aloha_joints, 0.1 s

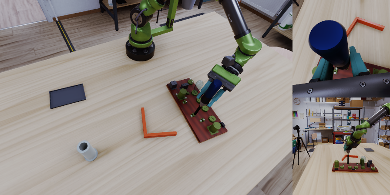R joints -30 38 -18 89 -64 76 -86, 491 -14 146, 18 -73 -66, -97 -24 0, 36. Camera 622 -380 588, -45 34 -83, 52 85 7
[-0.530, 0.659, -0.310, 1.560, -1.125, 1.320, -1.503, 0.39]

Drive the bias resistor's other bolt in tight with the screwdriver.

[-0.530, 0.664, -0.309, 1.565, -1.125, 1.311, -1.491, 0.01]
